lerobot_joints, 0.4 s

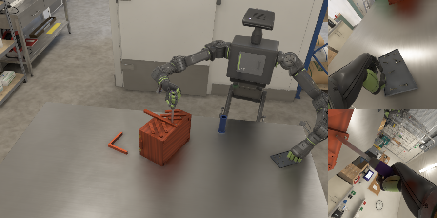R joints 80 42 -49 48 -59 56 32, 736 -310 1125, 97 16 -16, -18 98 -13, 0, tips 36 64 103, 20 36 70, 6 35 69, -9 32 64, -21 37 54. L joints 38 50 -31 74 83 -67 -38, 535 343 784, -7 -8 -99, -75 66 0, 0, tips 18 -36 106, 19 -59 108, 6 -43 74, -10 -40 66, -22 -39 60. Torso joints 368. Base. Camera 1996 96 2090, -76 -27 -60, -34 94 1
{"right_j1.pos": 80.2, "right_j2.pos": 41.6, "right_j3.pos": -49.3, "right_j4.pos": 48.3, "right_j5.pos": -58.6, "right_j6.pos": 56.1, "right_j7.pos": 32.3, "right_grip.pos": 0, "right_thumb_x.pos": 35.5, "right_thumb_y.pos": 63.5, "right_thumb_z.pos": 102.6, "right_index_x.pos": 19.8, "right_index_y.pos": 36.2, "right_index_z.pos": 69.7, "right_middle_x.pos": 5.9, "right_middle_y.pos": 34.9, "right_middle_z.pos": 69.1, "right_ring_x.pos": -8.7, "right_ring_y.pos": 31.8, "right_ring_z.pos": 64.3, "right_little_x.pos": -20.7, "right_little_y.pos": 37.5, "right_little_z.pos": 54.4, "left_j1.pos": 38.3, "left_j2.pos": 49.5, "left_j3.pos": -31.3, "left_j4.pos": 73.6, "left_j5.pos": 83.5, "left_j6.pos": -67.0, "left_j7.pos": -38.1, "left_grip.pos": 0, "left_thumb_x.pos": 17.7, "left_thumb_y.pos": -35.7, "left_thumb_z.pos": 106.2, "left_index_x.pos": 18.5, "left_index_y.pos": -58.6, "left_index_z.pos": 108.0, "left_middle_x.pos": 6.1, "left_middle_y.pos": -43.2, "left_middle_z.pos": 73.9, "left_ring_x.pos": -10.3, "left_ring_y.pos": -40.0, "left_ring_z.pos": 65.8, "left_little_x.pos": -21.5, "left_little_y.pos": -39.3, "left_little_z.pos": 59.6, "t1.pos": 367.8, "forward.pos": 0.0, "left.pos": 0.0, "turn_left.pos": 0.0}

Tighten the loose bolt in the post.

{"right_j1.pos": 79.6, "right_j2.pos": 41.3, "right_j3.pos": -49.2, "right_j4.pos": 47.9, "right_j5.pos": -58.5, "right_j6.pos": 56.0, "right_j7.pos": 31.9, "right_grip.pos": 0, "right_thumb_x.pos": 34.4, "right_thumb_y.pos": 65.2, "right_thumb_z.pos": 102.3, "right_index_x.pos": 21.3, "right_index_y.pos": 44.3, "right_index_z.pos": 57.4, "right_middle_x.pos": 6.0, "right_middle_y.pos": 43.9, "right_middle_z.pos": 59.1, "right_ring_x.pos": -9.3, "right_ring_y.pos": 42.8, "right_ring_z.pos": 52.3, "right_little_x.pos": -19.8, "right_little_y.pos": 38.1, "right_little_z.pos": 54.5, "left_j1.pos": 38.4, "left_j2.pos": 49.4, "left_j3.pos": -31.4, "left_j4.pos": 73.5, "left_j5.pos": 83.4, "left_j6.pos": -67.1, "left_j7.pos": -38.1, "left_grip.pos": 0, "left_thumb_x.pos": 17.8, "left_thumb_y.pos": -35.6, "left_thumb_z.pos": 106.2, "left_index_x.pos": 18.5, "left_index_y.pos": -58.6, "left_index_z.pos": 108.0, "left_middle_x.pos": 6.0, "left_middle_y.pos": -43.3, "left_middle_z.pos": 74.1, "left_ring_x.pos": -10.3, "left_ring_y.pos": -40.0, "left_ring_z.pos": 65.9, "left_little_x.pos": -21.2, "left_little_y.pos": -39.4, "left_little_z.pos": 59.5, "t1.pos": 367.7, "forward.pos": 0.0, "left.pos": 0.0, "turn_left.pos": 0.0}
